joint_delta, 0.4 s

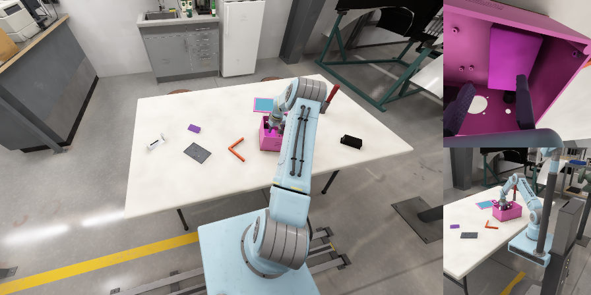R joints 32 59 6 78 -16 51 -46, 606 -288 873, 3 5 -100, -9 99 5, 59. Torso joints 583. Base. Camera 13 165 1564, 61 -16 -78, -25 -97 0

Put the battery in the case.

R568500574512401497220490 B500500500
